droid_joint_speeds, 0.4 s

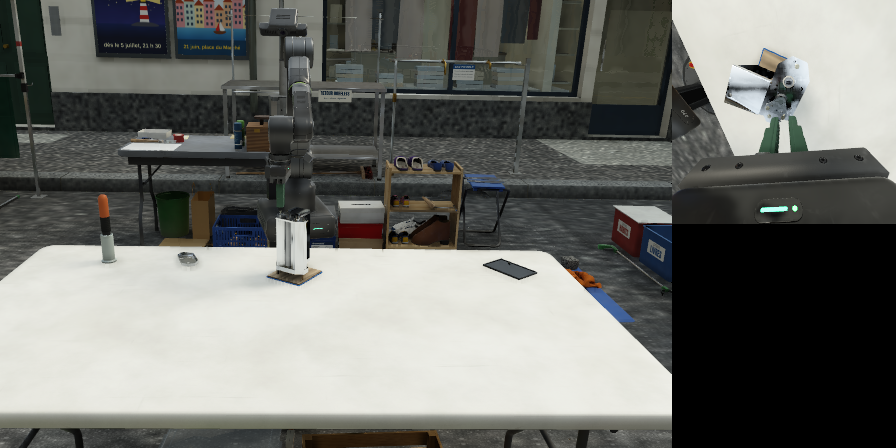R joints 9 27 89 0 64 -81, 499 -136 1004, 0 0 -100, 95 -31 0, 13. Torso joints 445. Base. Camera 2268 -432 1518, -92 25 -31, 25 97 2

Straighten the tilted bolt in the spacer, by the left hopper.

[0.00, 0.01, 0.00, 0.00, 0.00, 0.67, 0.88, 0.000, 0.000, 0.000, 0.000]
